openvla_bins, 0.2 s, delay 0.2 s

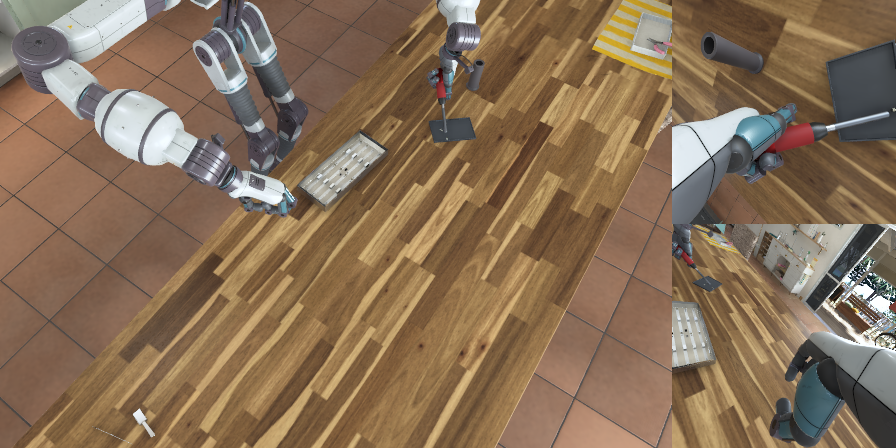R -169 -31 1399, 0 52 86, 100 7 -4, 17, tips 25 32 133, 26 85 135, 9 55 93. L 301 -474 1905, -73 48 48, -48 13 -87, 0, tips 85 -117 98, 31 -41 84, 7 -42 72. Base. Camera 1469, 0 -51 -86

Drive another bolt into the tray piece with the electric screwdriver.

128 128 128 128 128 128 37 128 128 128 128 128 128 128 128 128 137 125 130 128 141 138 0 128 128 128 128 128 128 128 128 128 128 128 128
